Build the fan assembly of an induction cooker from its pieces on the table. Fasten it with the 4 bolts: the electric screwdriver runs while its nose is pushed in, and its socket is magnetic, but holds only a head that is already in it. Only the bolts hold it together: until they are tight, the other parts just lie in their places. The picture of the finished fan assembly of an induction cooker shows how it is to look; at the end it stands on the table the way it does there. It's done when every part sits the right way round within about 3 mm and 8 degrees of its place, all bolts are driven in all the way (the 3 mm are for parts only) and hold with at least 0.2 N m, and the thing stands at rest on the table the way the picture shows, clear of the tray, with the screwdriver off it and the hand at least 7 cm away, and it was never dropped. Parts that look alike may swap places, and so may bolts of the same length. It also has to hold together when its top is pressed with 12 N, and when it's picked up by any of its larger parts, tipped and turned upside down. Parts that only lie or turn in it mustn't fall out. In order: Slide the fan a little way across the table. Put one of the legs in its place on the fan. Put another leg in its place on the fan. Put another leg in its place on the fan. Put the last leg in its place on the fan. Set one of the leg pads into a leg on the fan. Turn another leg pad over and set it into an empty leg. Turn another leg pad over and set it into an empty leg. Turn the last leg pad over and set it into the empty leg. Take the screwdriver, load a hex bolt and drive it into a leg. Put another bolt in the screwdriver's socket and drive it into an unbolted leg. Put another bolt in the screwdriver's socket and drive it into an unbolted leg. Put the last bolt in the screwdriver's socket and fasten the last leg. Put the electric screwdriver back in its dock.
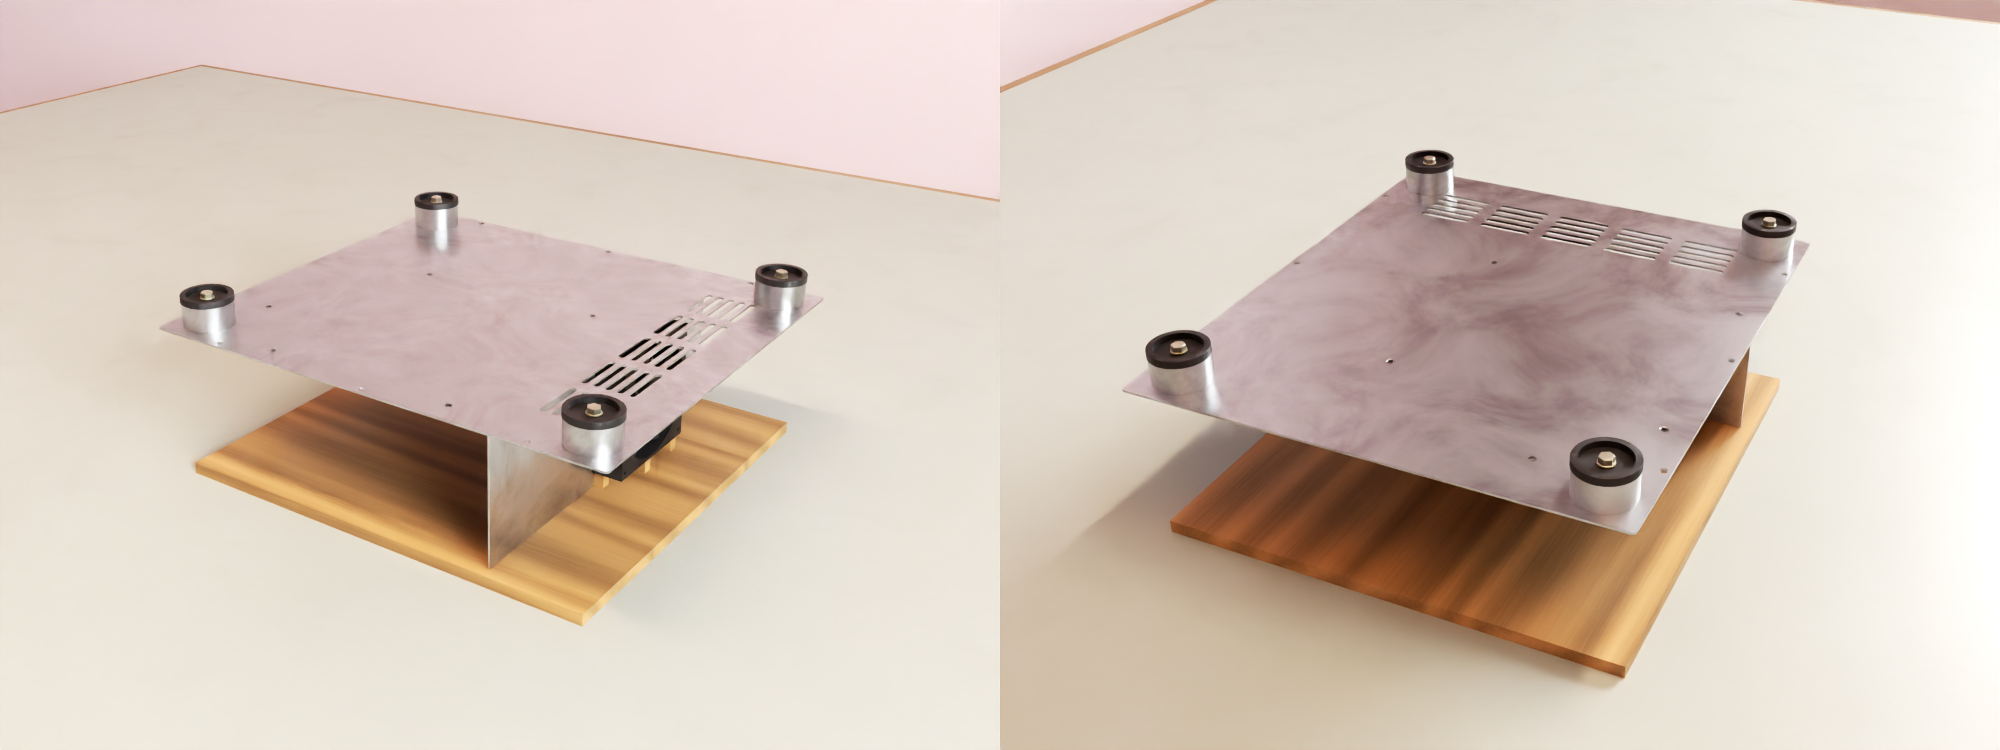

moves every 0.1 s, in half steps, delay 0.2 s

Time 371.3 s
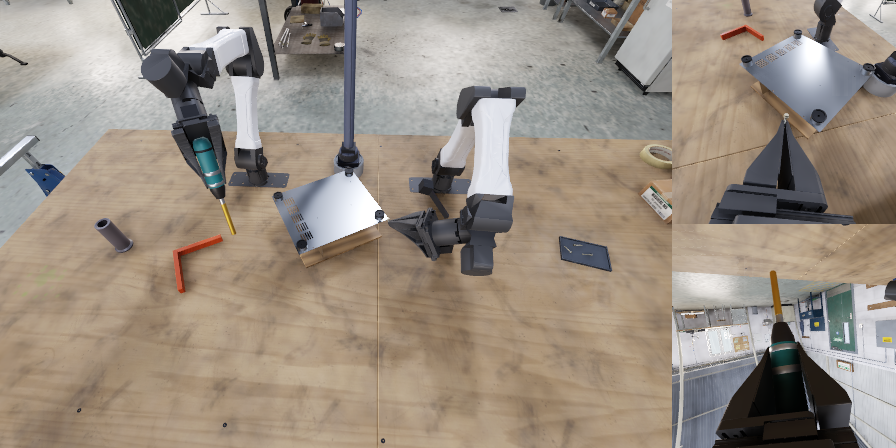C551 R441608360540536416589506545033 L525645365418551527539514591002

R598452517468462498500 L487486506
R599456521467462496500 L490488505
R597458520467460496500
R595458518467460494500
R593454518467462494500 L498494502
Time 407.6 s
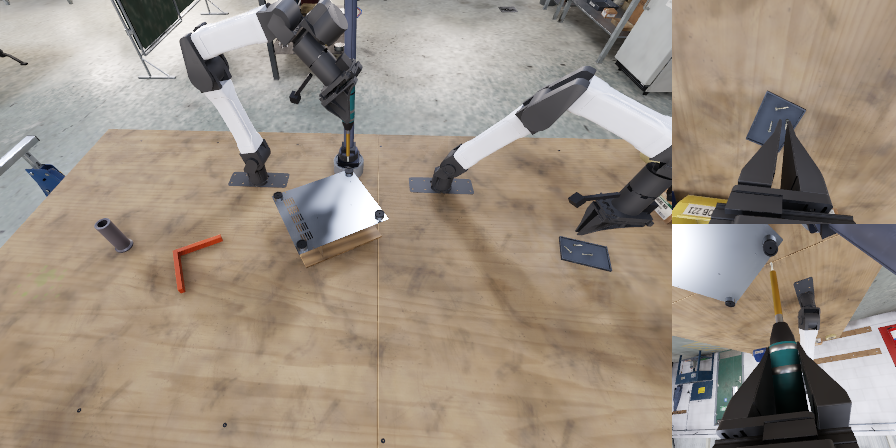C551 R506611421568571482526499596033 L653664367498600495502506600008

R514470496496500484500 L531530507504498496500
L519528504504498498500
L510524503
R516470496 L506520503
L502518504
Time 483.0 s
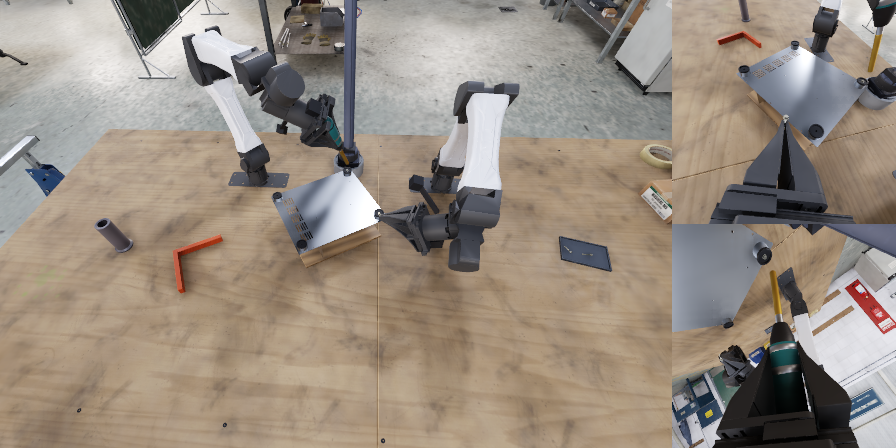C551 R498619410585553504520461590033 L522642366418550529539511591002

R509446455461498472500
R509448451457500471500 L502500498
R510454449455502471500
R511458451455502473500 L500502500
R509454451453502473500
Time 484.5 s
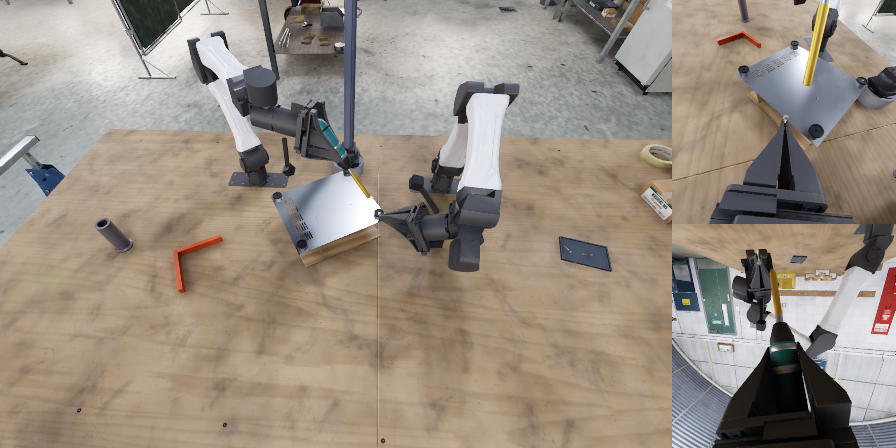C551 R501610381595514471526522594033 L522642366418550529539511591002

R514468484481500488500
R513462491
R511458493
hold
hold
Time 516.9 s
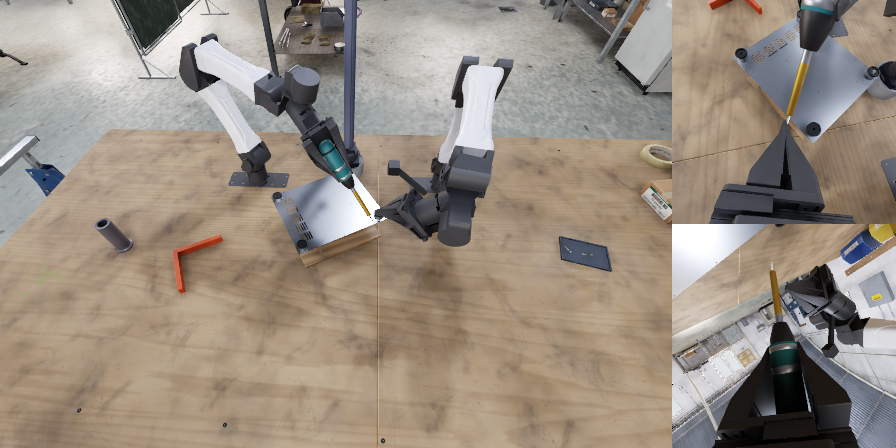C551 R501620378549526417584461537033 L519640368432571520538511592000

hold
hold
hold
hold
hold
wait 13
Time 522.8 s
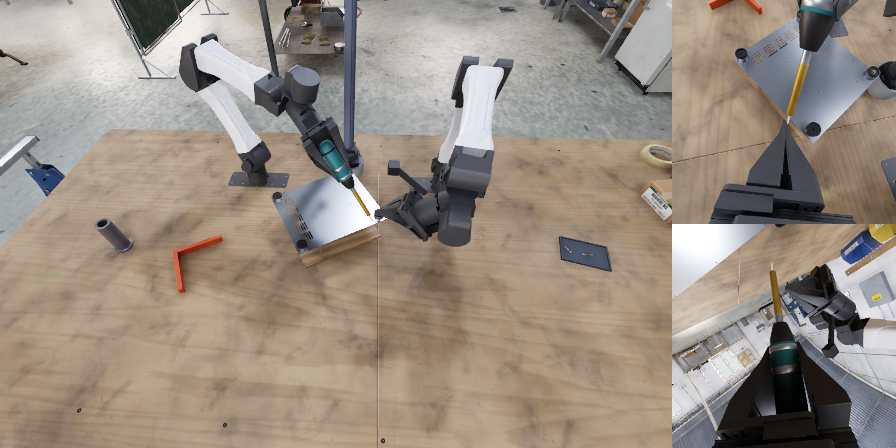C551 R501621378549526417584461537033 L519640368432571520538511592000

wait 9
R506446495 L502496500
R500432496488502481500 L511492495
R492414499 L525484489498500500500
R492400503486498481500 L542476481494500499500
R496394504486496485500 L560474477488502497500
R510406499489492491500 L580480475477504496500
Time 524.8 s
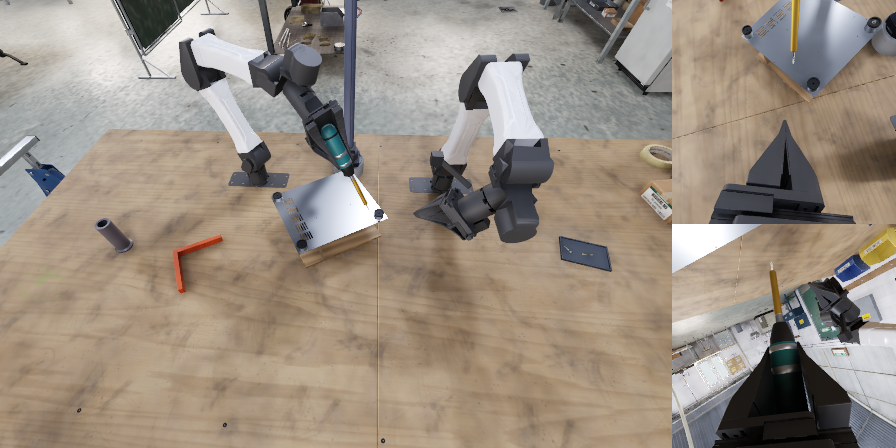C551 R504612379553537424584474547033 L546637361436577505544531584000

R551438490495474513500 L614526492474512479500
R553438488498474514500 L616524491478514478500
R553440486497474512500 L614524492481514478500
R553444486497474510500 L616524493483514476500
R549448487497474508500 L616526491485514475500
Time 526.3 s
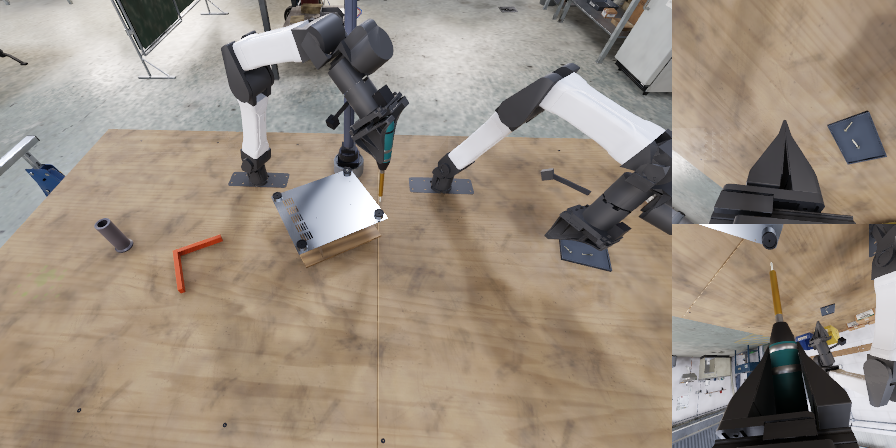C551 R524609379559570459558498582033 L627655357483598488587521545000

L607524500506516479500
L603528501506516481500
L595530506506514483500
R511464493 L583528509509512487500
R511466493 L572524510509510491500
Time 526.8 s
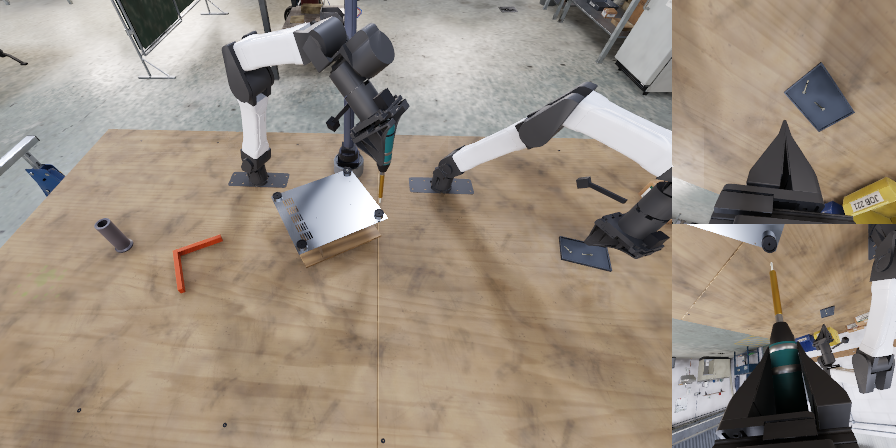C551 R524610379559570460558498582033 L652660357498600491594505533000

L557524508507510493500
R511460495490500485500 L543522509508508497500
R511456493490500485500 L529520507508506499500
L523520506508504501500
L513516507
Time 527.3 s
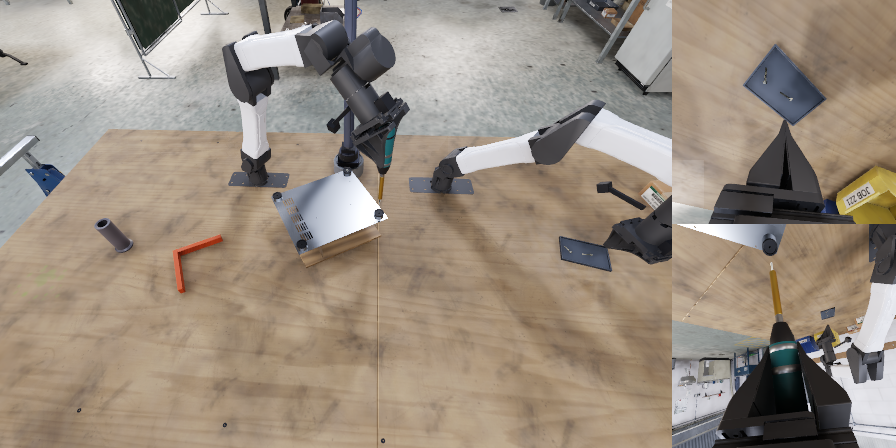C551 R524611379558571460558498582033 L664665358503600496597498526000

L509512505
L505508506
hold
L505508506504500502500
hold
hold
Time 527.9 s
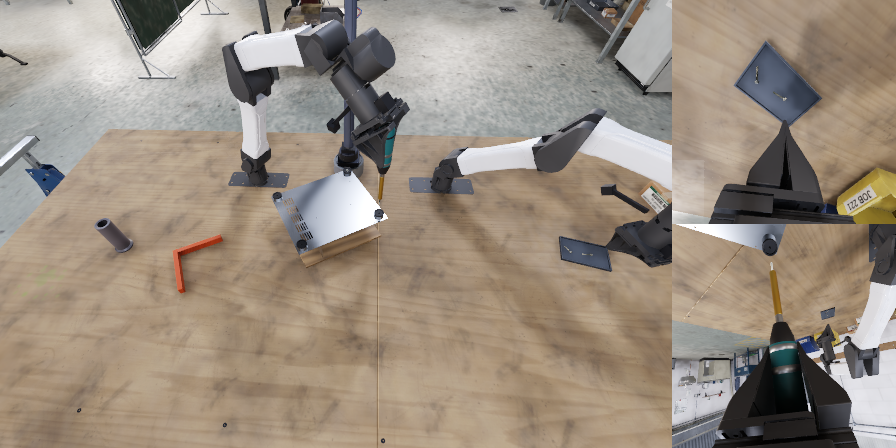C551 R524611379558571460558498582033 L665666358503600498597498525000

hold
hold
hold
hold
hold
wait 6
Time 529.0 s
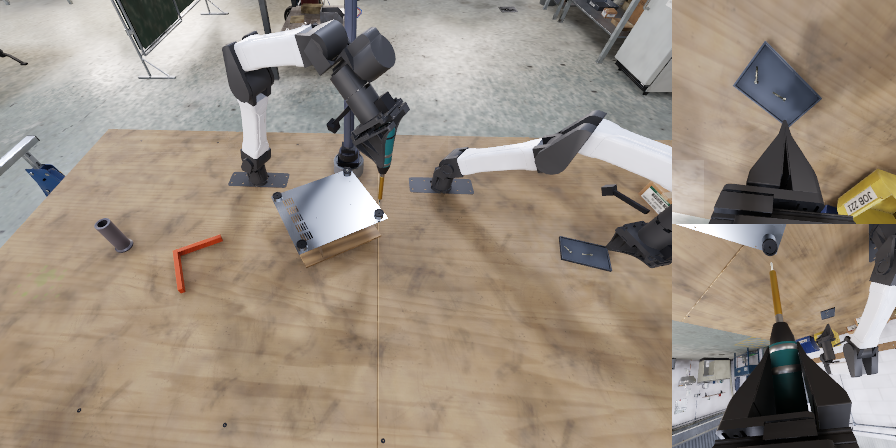C551 R524611379558571460558498582033 L665666358503600498597498525000

hold
hold
hold
hold
hold
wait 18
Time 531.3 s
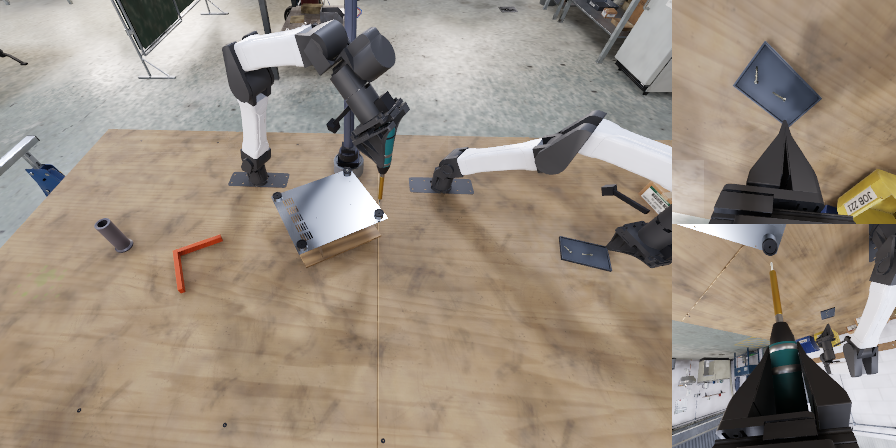C551 R524611379558571460558498582033 L665666358503600498597498525000

hold
hold
hold
hold
hold
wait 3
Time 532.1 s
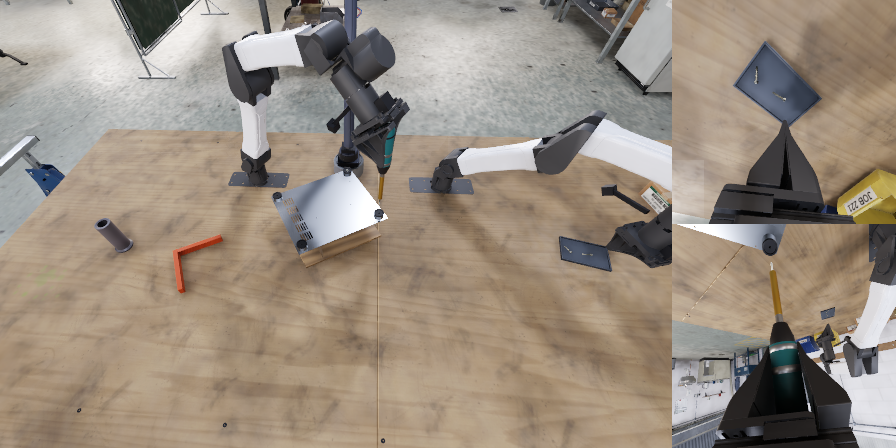C551 R524611379558571460558498582033 L665666358503600498597498525000

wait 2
R512458497 L500502502502502500500
R514462500489498487500 L496498496500508500500
R514470502489498487500 L493496495498514500500
R514480502489496487500 L494494497498520500500
R514486500 L494490497498528498500
R512480497 L496486496498534496500
R512470497 L496484496498538496500
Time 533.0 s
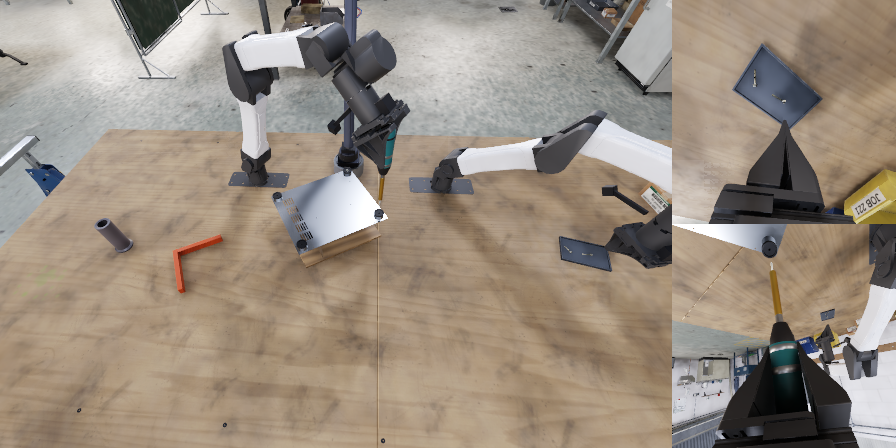C551 R525614380558571460557500582033 L664667358501600499599499516000

R512462497 L496484498498540496500
R512458497 L496488500498540496522
L496490502498540496500
L498490502498542498500
R514456496 L496490500498542498500
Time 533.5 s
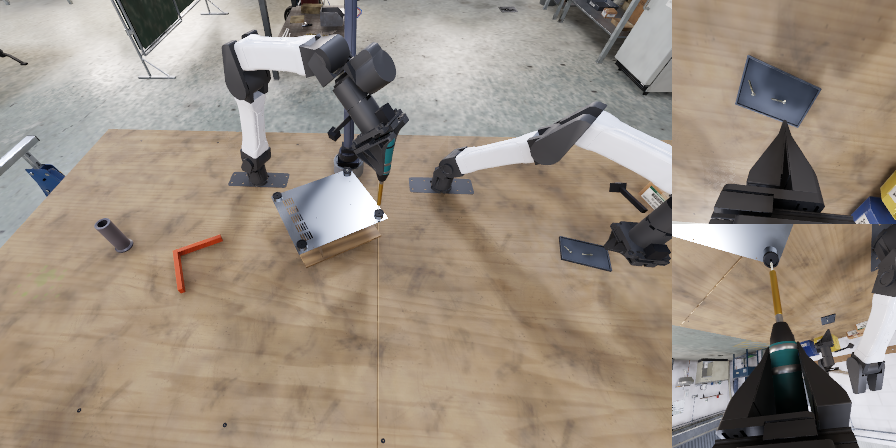C551 R524618380558571461557500582033 L664666358502600498599498485009

L496490498498540496500
R513458494490500485500 L494490499498540496500
L496490500498540496500
R513460494 L496490500498542496500
L494490499498540496500
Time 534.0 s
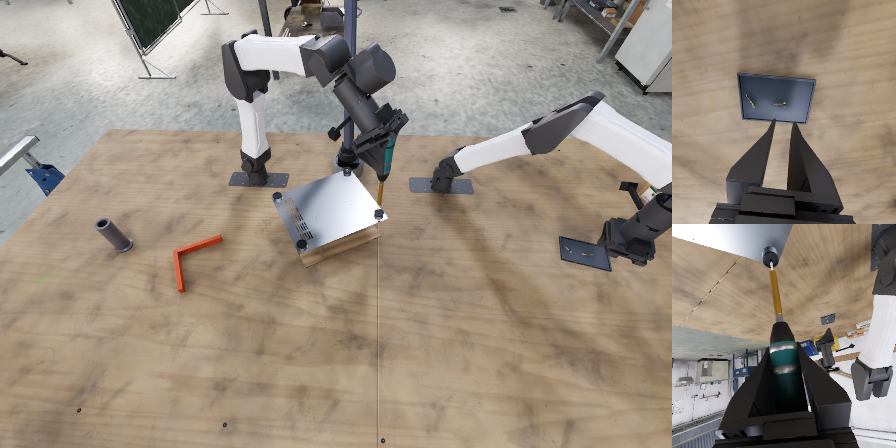C551 R525618380558572461557500582033 L663666359502600498588497453022

L494490499498540496500
L496490500500538498500
L498492504500536498500
L499494506498530496500
L497498506498528496500
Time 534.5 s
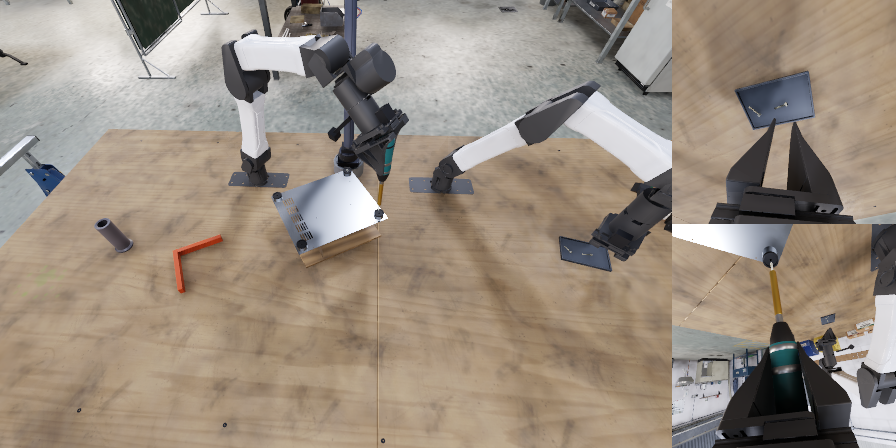C551 R525618380558572461557500582033 L663666360502600498569497428022

R513460494491500487500 L498502502498524498500
L500508500498520498500
L500516502500514498500
R513458493 L500522504500508500500
L500520504500504500500
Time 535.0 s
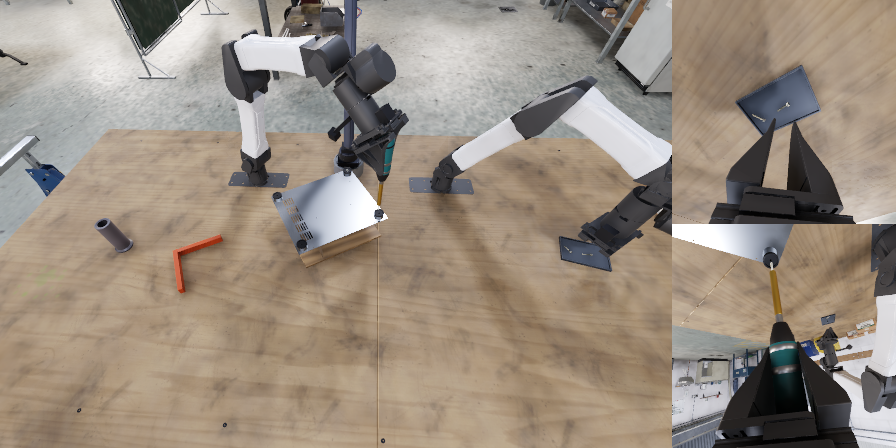C551 R524618380557572461557500582033 L662668361502600497553496415022

L500514502
hold
hold
hold
hold
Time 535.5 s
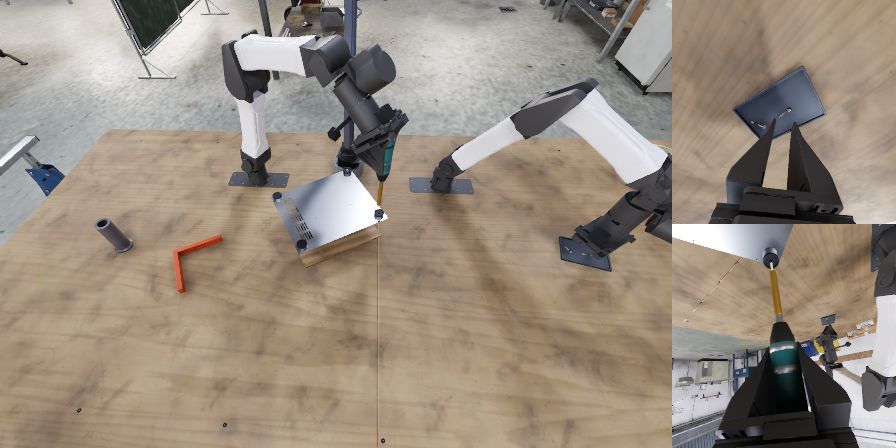C551 R524618380557572461557500582033 L662672362502600497551497414022

hold
hold
hold
hold
hold
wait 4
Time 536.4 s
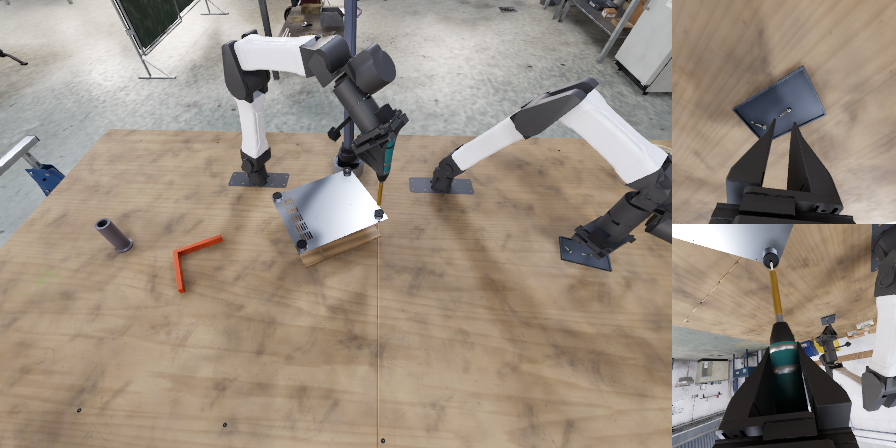C551 R524618380557572461557500582033 L662672362502600497551497414022

hold
hold
hold
hold
hold
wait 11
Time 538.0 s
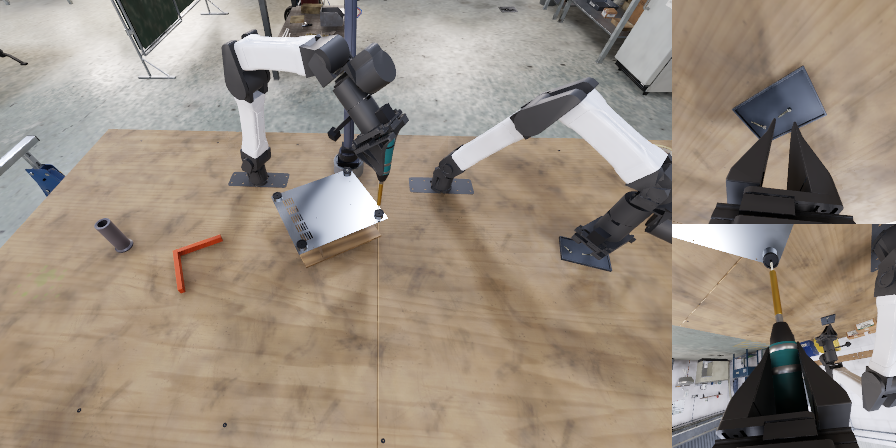C551 R524618380557572461557500582033 L662672362502600498551497414022

hold
hold
hold
hold
hold
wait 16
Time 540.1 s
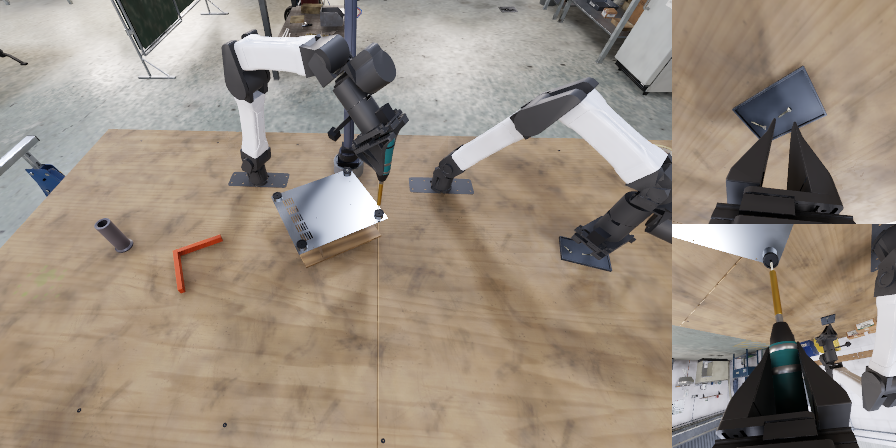C551 R525618380557572461557500582033 L662672362502600498551497414022

hold
hold
hold
hold
hold
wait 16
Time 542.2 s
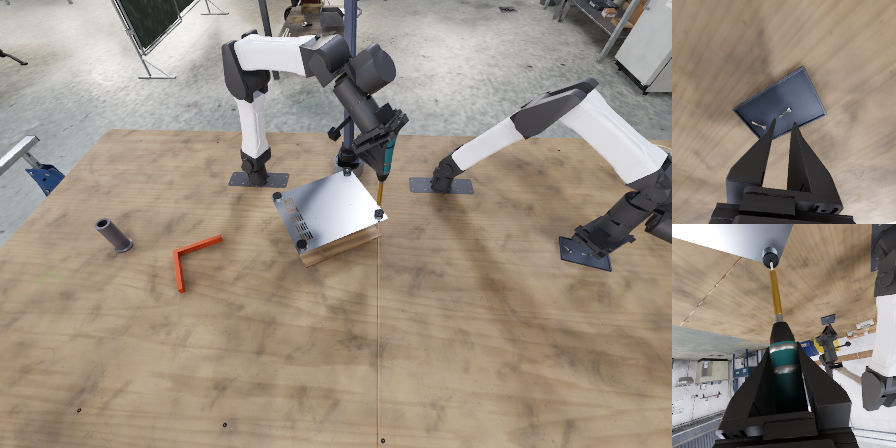C551 R525618380557572461557500582033 L662672362502600498551497414022

hold
hold
hold
hold
hold
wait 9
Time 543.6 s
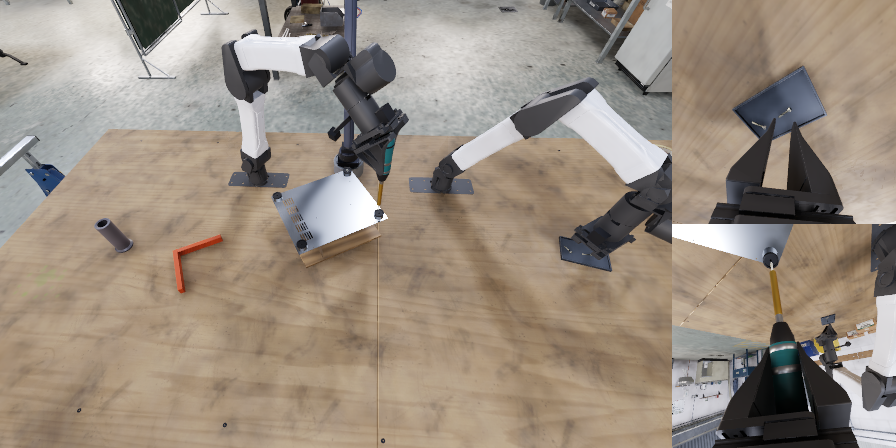C551 R525618380557572461557500582033 L662672362502600498551497414022

hold
hold
hold
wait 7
R513462493490500485500 L500508500
R513468489 L500520500
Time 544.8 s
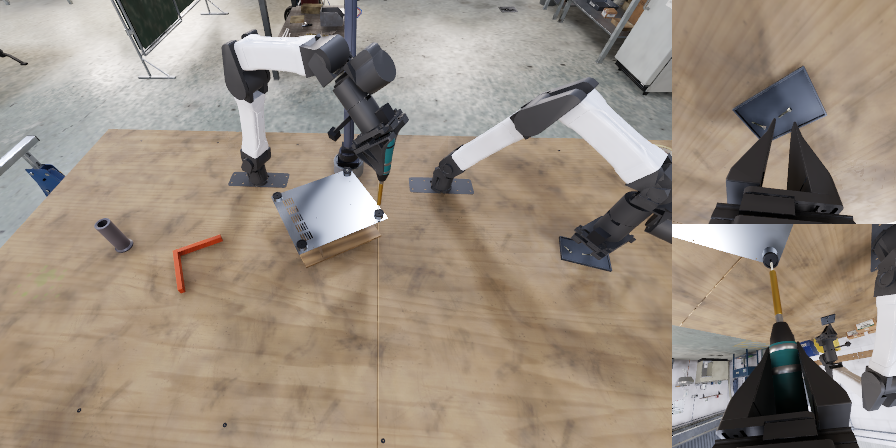C551 R525618380557572461557500582033 L662672362502600498551497414022

R515472490 L502528502
R516470496490500485500 L502532502
R514464496 L500534500
R514460496490500483500 L496534502
R513458494 L496528504
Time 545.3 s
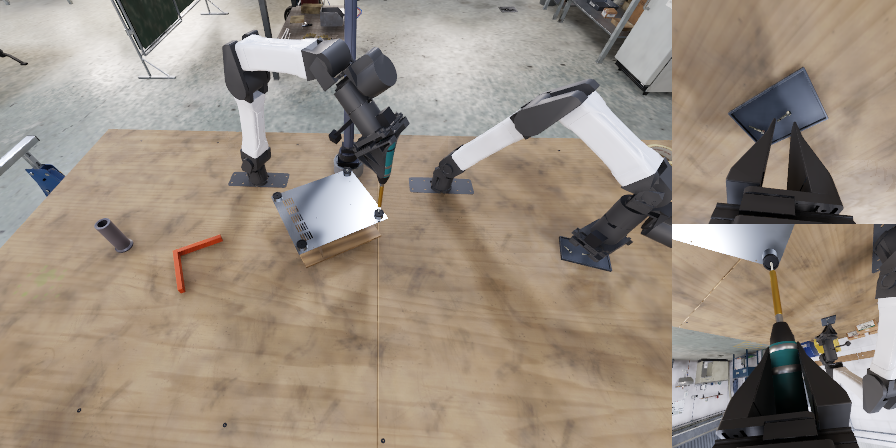C551 R525620380557572460557500582033 L662675361503600496551495414022

R509456491 L496522504
R509458489490502485500 L498518502
R509462491 L498516504502500502494
R511464493492500485500
R514464496492498485500 L498512504502500502494
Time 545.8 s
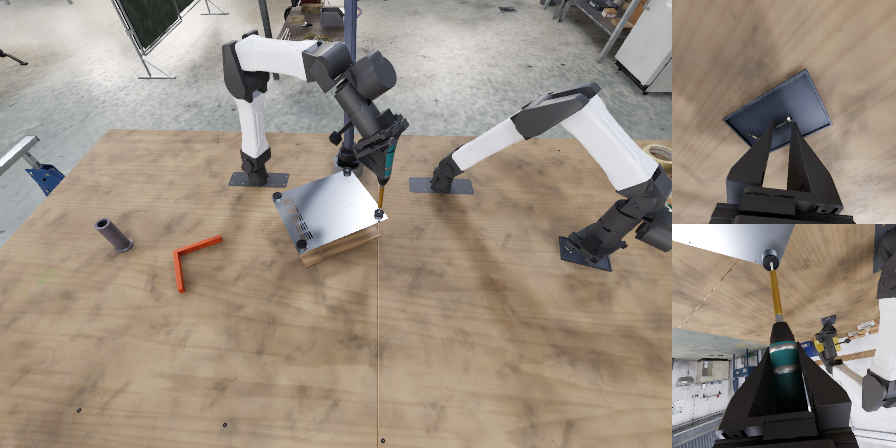C551 R525621380557571460557500582033 L662678361503600496551496414022

R516460496
R515462494 L498508502500500500496
R513462493 L500506502
R509462489 L498504500500500500497
R509462489491502487500
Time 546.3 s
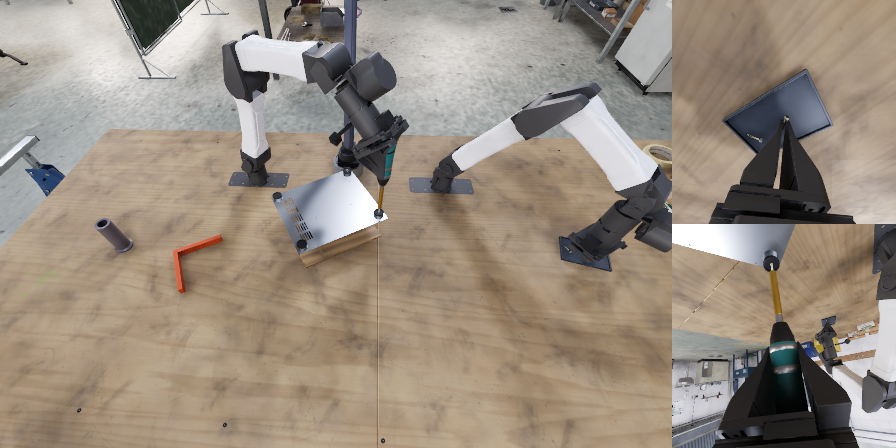C551 R525621380558572461557500582033 L662679362503600496551495414006

R509460489 L502504500500500500500
R511460491
R516460496492498485500
R516460496 L502502498500500500504
R518460498
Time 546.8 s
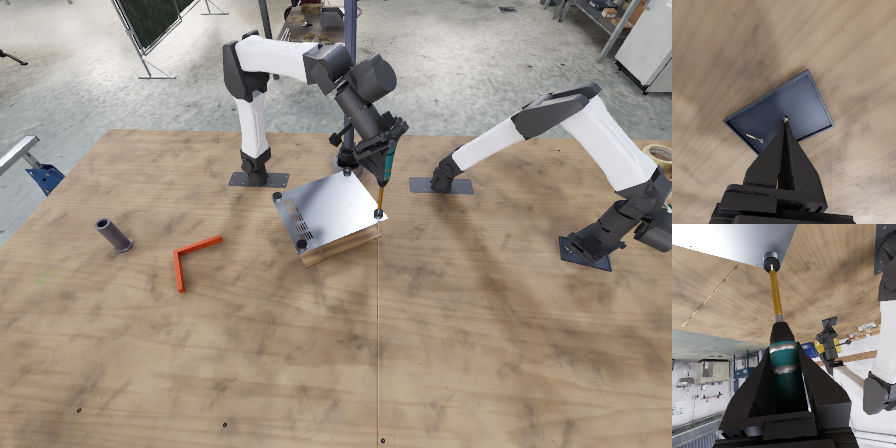C551 R525622380557572460557500582033 L662679362503600497551496414002

R513462493
R509462489
R509462487490502485500
R509464487
R511462491
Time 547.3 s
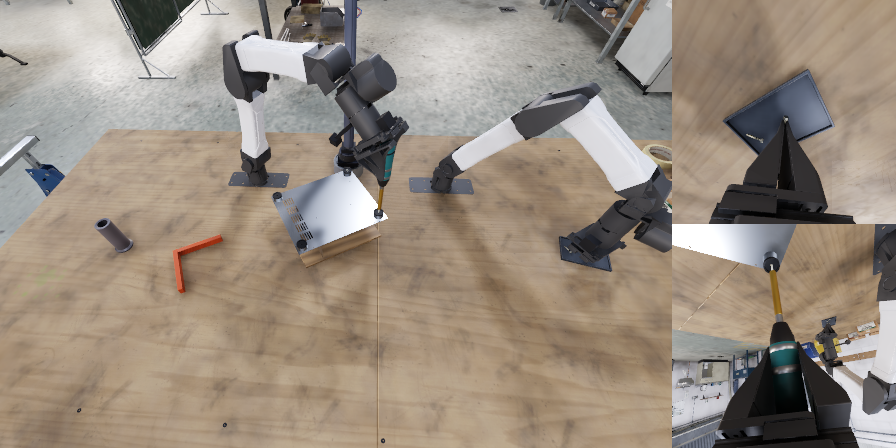C551 R525622380557572461557500582033 L662679362503600497551496414002

R516458496490498485500
R518456496
R515458494490500485500
hold
hold
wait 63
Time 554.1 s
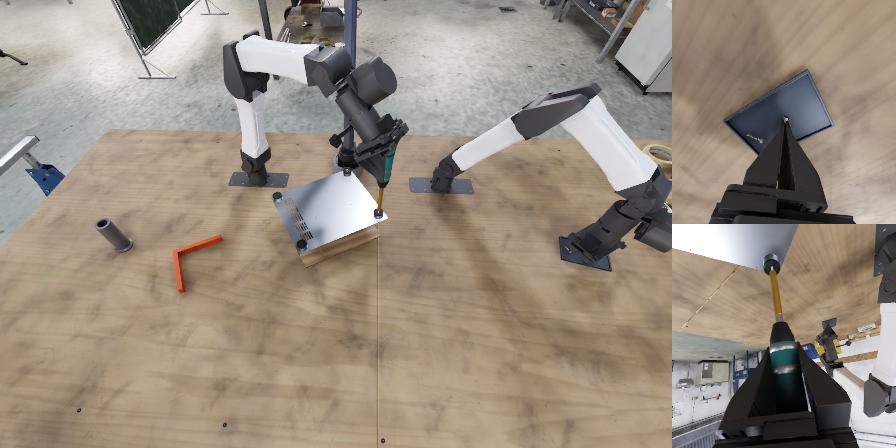C551 R525623380557572461557500582033 L662679361503600497551496414002

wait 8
L500498498
R513458494490500483500 L496484496498500500500
R511458495 L491468493
R511460495490500483500 L487450491496494500500
R512462497 L483438490492488503500
R510464499490500485500 L473438491490480505500
R508470497493500489500 L463446492491474507500
R510470497 L453458495491468511500
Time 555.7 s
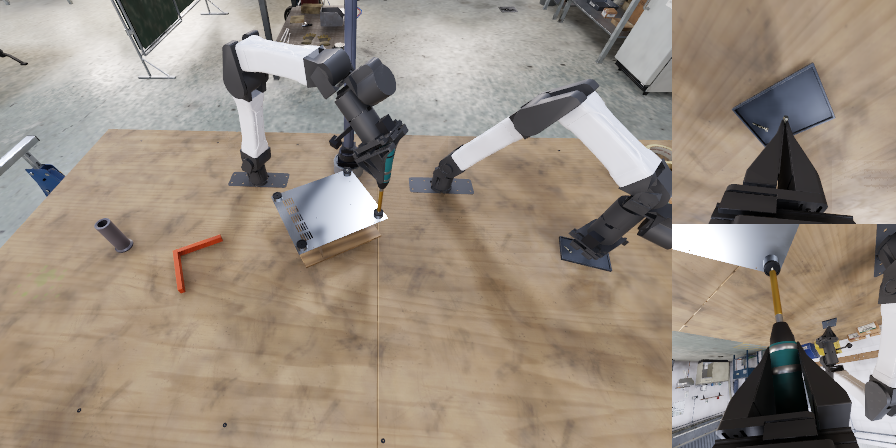C551 R525624380558571460557500582033 L658672361500600496556497417002

L449468498491466513500
R510470497 L447472498492464515500
R510472497495500490500 L443474498494464517500
L440476501496464519500
R510472497 L438478501496466519500
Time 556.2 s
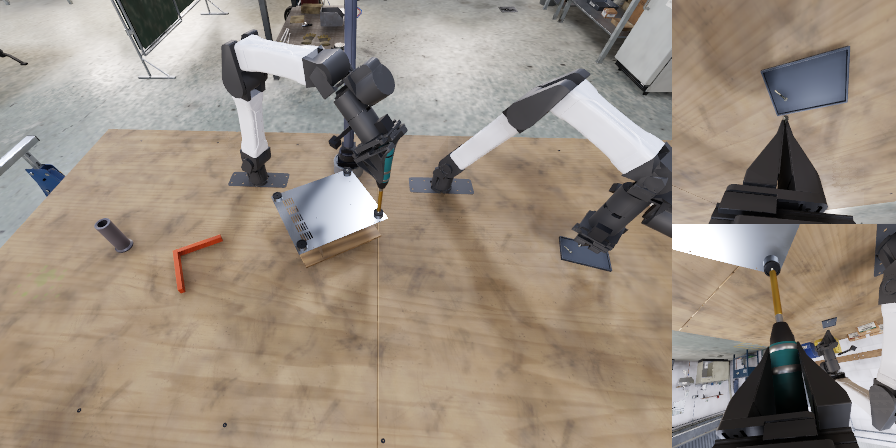C551 R525624381558572460557500582033 L647665361491599489577500436002

R510474495 L440480503498466518500
L442480502498466518500
L442480502500466520500
L442480502500466520500
L440480501502466522500
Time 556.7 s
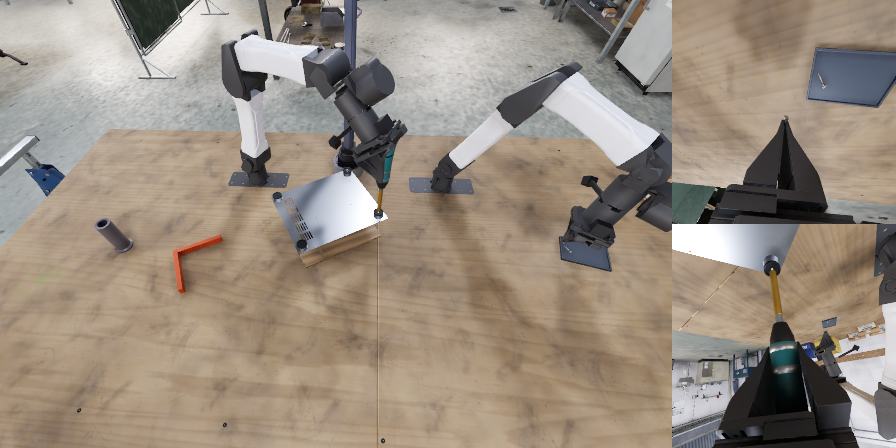C551 R525624380558572460557500582033 L634661361480597483591512460002

L438478503504466522500
L436476501504466522500
L436474501504468522500
L438476501507468523500
L440476501507468523500
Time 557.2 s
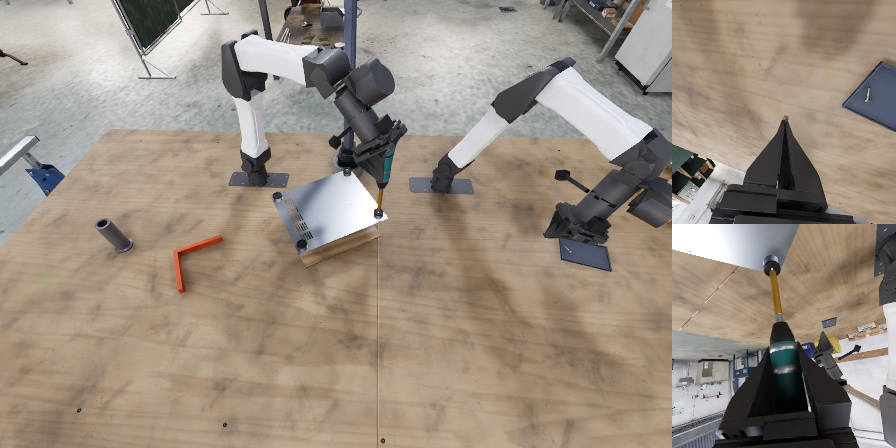C551 R525624380558572460557500582033 L621657361469593479595529488002

L440476501509468523500
L438474501509470523500
L438474501511470525500
L440474503513470525500
L440474501513470525500
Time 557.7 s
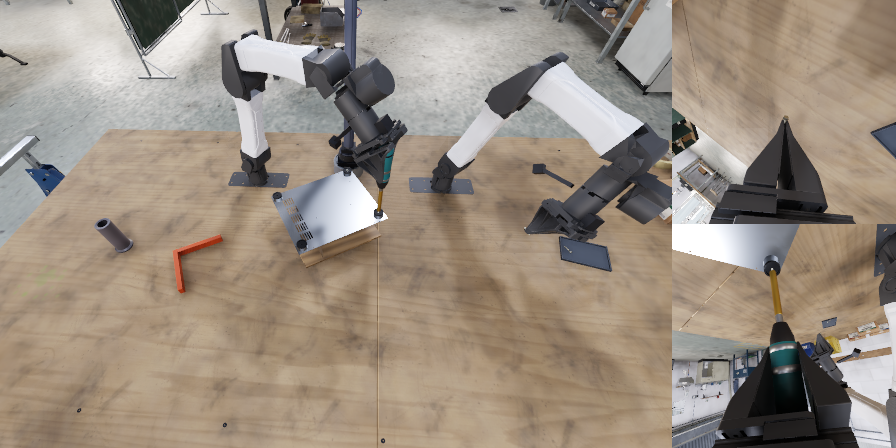C551 R525624380558572460557500582033 L608652361458588476587546515002

L438474501513470525500
L438476501515472525500
L438478503515472525500
L442478500515474525500
L443476498515474525500
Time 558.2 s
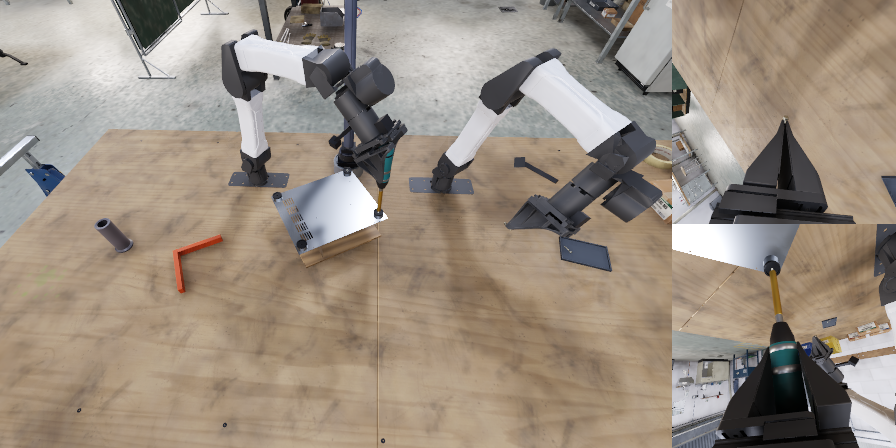C551 R525624380558572460557500582033 L594647361447581475570558541002

L445476494517474524500
L445474496517474524500
L447476498519476524500
L447476498519476524500
L449476498519476524500
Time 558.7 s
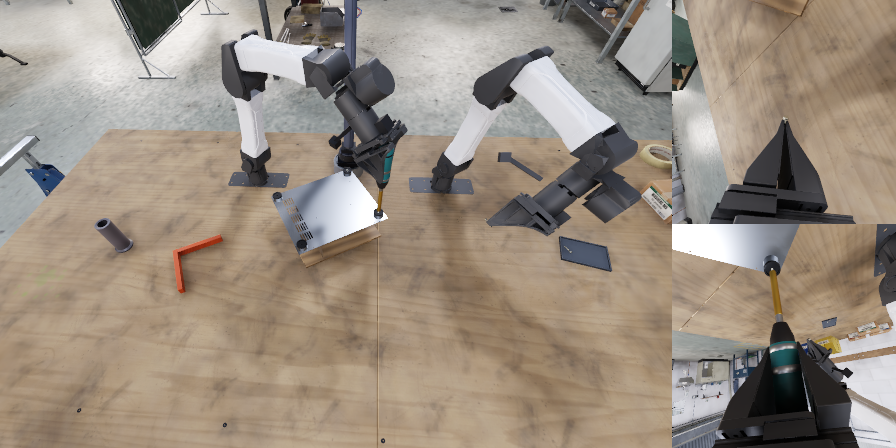C551 R525624380558572460557500582033 L582643360438573474546562563002

L449476498521476524500
L450476499521478526500
L452476501523480526500
L454476501523480524500
L454476499523480524500
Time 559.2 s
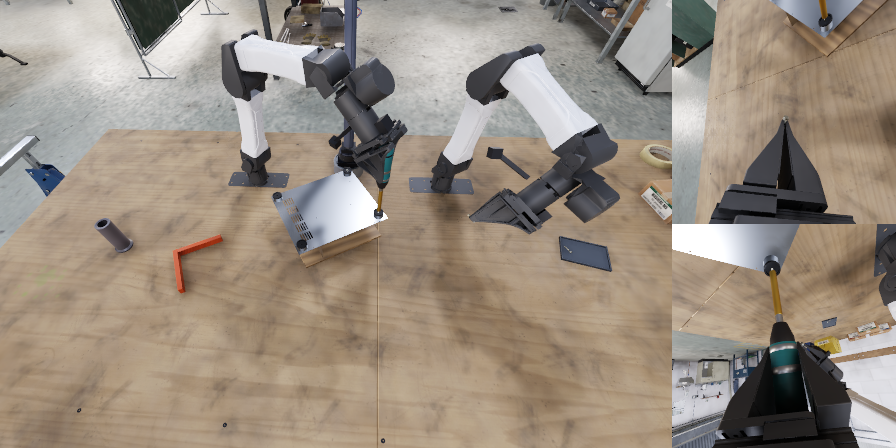C551 R525624380558572460557500582033 L570638360429565474520555581002

L454476501523482524500
L456478501525484523500
L458480501524486521500
L460482502522488520500
L464484504518490518500
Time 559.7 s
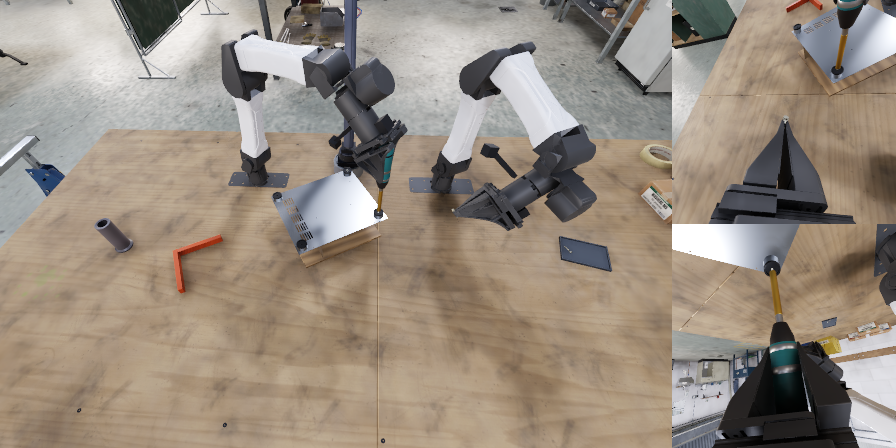C551 R525624380558572460557500582033 L560633360421556475498538593002

L470486505516492514500
L476488505511494513500
L480490502509494511500
L482492502507496509500
L486492504507498505500
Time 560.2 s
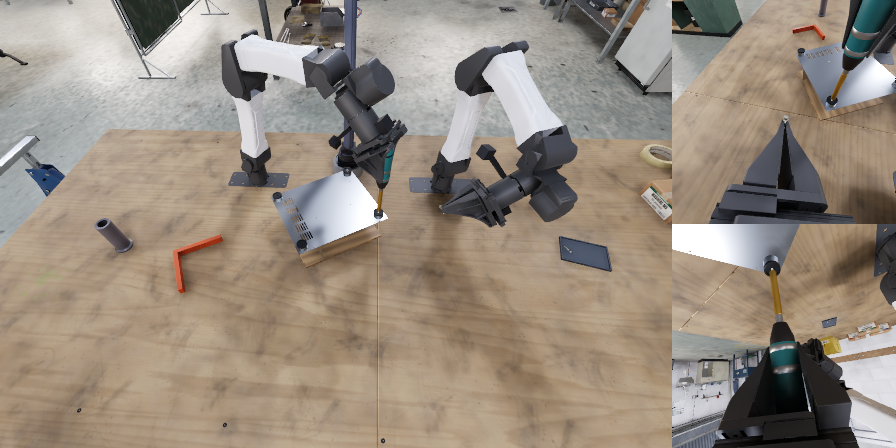C551 R525624380558572460557500582033 L554630361417550477488523597002

L488492503505498506500
L490494503505498506500
L489494505505498508500
L489494505505498506500
hold
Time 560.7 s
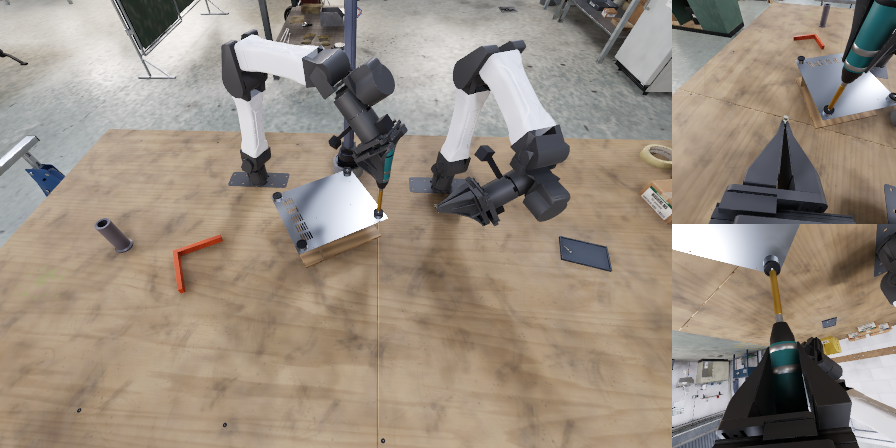C551 R525624380558572460557500582033 L551630361415548478484517597002

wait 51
R512474497
R512476501
R512478499
R511478493
R509478489
R509478489495502490500
hold
R513478494495500490500
R516478500495498490500
R516478498495498490500
hold
R513478493495500490500
R511478489495502490500
R511478489
hold
R515478494
R518478498495498490500
R518478498
hold
R515478492
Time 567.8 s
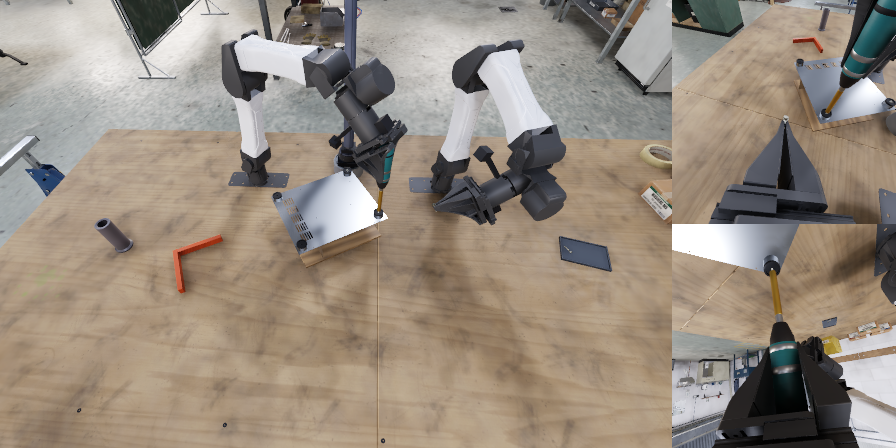C551 R525624381558572460557500582033 L550629361415548478484515598002

R511478487495500490500
R511478487495502490500
R513478489
R515478492495500490500
R518476498495498489500
R520476498
hold
R515476490
R512476485
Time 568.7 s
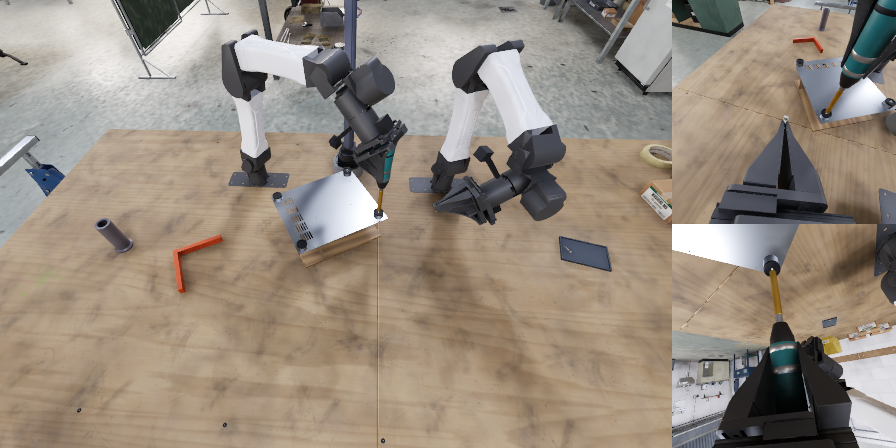C551 R525624380557572460557500582033 L550629361415548478484515598002

R512476485495500489500
R513476487
R515476492
R520476498493498489500
R520478498
R520478498
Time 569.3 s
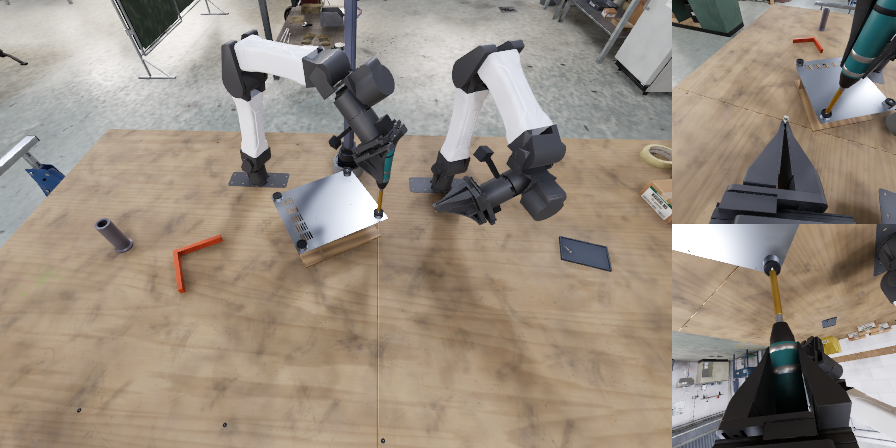C551 R525624380558571461557499582033 L550629361415548478484515598002

R518476500
hold
hold
hold
hold
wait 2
